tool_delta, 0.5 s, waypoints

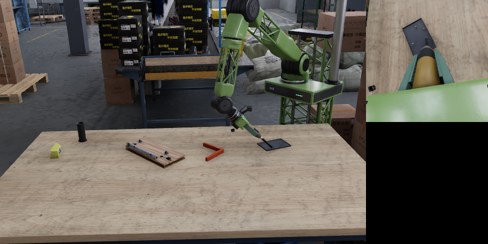R 341 753 1731, 71 70 8, 10 0 -99, 34. Base. Camera 845, -1 37 93, 100 3 0

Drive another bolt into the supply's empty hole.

R506520507519499482490 B500500500
